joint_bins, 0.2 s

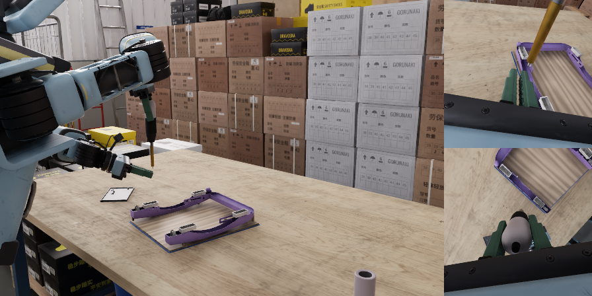R joints 126 -6 -91 64 92 -99 113, 537 57 321, 15 -14 -98, -71 -71 0, 35. L joints 83 43 -96 118 -11 -48 -95, 527 77 126, 80 -46 -39, -50 -87 0, 6. Torso joints 443. Base. Camera -234 -1089 514, 67 71 -22, 72 -69 -2

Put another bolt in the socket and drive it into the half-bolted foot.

127 134 128 134 127 129 125 0 127 130 129 131 131 127 131 20 128 128 128 128
